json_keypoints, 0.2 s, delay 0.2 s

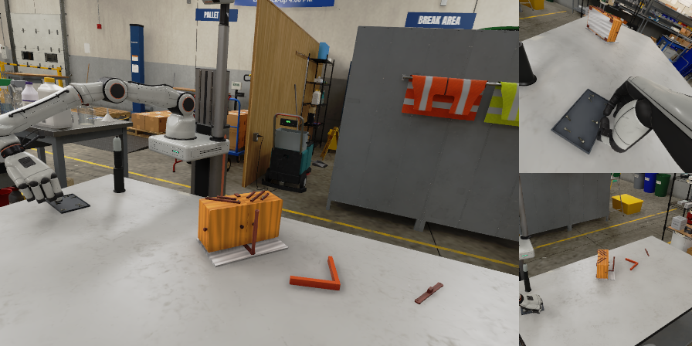R 707 63 23, -25 -2 -97, -5 100 -1, 0, tips 25 53 154, 26 81 157, 8 62 105, -14 57 94, -30 55 84. Base. Camera 1133 1188 503, -81 -51 -30, -55 83 10
{"arm": {"points": [736.4, 65.6, 138.7, 707.0, 53.2, 22.6, 706.0, 73.1, 22.4], "thumb": [24.8, 53.0, 154.4], "index": [25.7, 80.8, 156.9], "middle": [8.4, 61.6, 105.1], "ring": [-13.7, 57.4, 93.9], "little": [-30.4, 55.1, 84.2]}, "base": [0.0, 0.0, 0.000]}

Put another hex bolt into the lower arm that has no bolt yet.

{"arm": {"points": [740.5, 57.7, 131.7, 711.6, 44.8, 15.5, 710.8, 64.8, 15.2], "thumb": [24.9, 53.1, 154.4], "index": [25.3, 80.7, 156.8], "middle": [8.3, 61.6, 105.2], "ring": [-13.7, 57.4, 94.0], "little": [-30.3, 55.1, 84.3]}, "base": [0.0, -0.1, 0.000]}
